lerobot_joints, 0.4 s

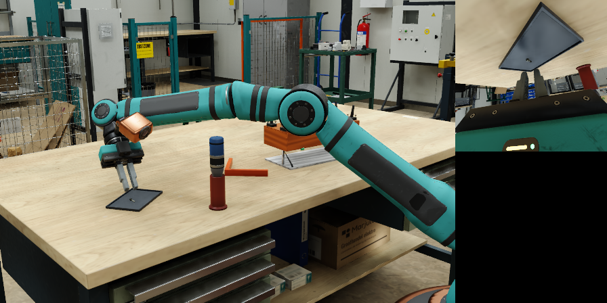R joints -41 47 51 33 111 -130, 679 681 46, -70 9 -71, -11 -99 -2, 13. Camera -587 1229 505, 80 -54 -26, -57 -82 -2
{"j1.pos": -40.5, "j2.pos": 47.4, "j3.pos": 51.3, "j4.pos": 33.4, "j5.pos": 111.4, "j6.pos": -129.6, "grip.pos": 12}

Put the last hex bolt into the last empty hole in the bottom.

{"j1.pos": -40.7, "j2.pos": 48.2, "j3.pos": 52.1, "j4.pos": 32.8, "j5.pos": 110.8, "j6.pos": -130.4, "grip.pos": 12}
